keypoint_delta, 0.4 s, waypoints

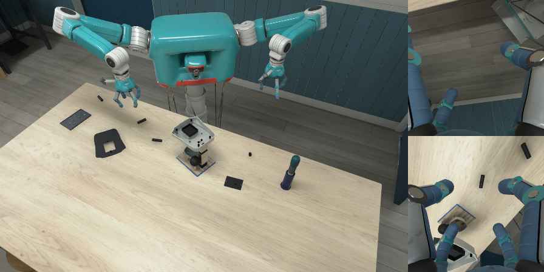R -343 780 930, 1 100 0, 72 -1 69, 71, tips 0 -42 123, 42 0 123, 0 42 123, -43 0 123. L 304 780 1022, 0 100 0, -99 0 -13, 77, tips 0 45 123, 92 0 112, 0 -45 123, -94 0 110. Base. Camera 1079, -1 74 67, 100 1 0

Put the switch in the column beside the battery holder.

R493498501496500499502500505t500499500i501500500m500500500r500500500 L501500499504501501495501500t500500500i503500497m500500500r498500498 B500500500
